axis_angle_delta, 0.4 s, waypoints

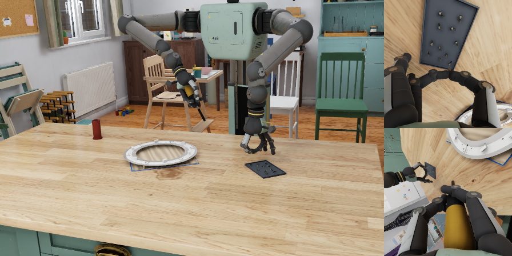R 469 44 202, 24 68 -69, -23 -65 -72, 22, tips 0 -7 144, 23 -4 141, 0 33 146, -23 -7 141. L 595 392 55, 2 -4 -100, 92 -39 3, 0, tips 0 10 128, 23 -78 145, 0 -5 130, -23 -78 145. Base. Camera 1987 1095 622, -78 -56 -28, -57 82 -4

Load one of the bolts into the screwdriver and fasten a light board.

right position: 0.2 0.3 -0.4; rotation: -0.95 0.31 0.04 0.1; gripper: 0.7; thumb: 0.0 2.1 -1.2; index: 0.0 -0.1 0.0; middle: 0.0 -2.5 -0.7; ring: 0.0 0.1 0.0
left position: -2.0 -5.5 -0.1; rotation: -0.24 0.27 0.93 46.9; gripper: 0.0; thumb: 0.0 -0.4 -0.2; index: 0.0 0.0 0.0; middle: 0.0 0.6 -0.4; ring: 0.0 0.0 0.0
base: 0.0 0.0 0.0
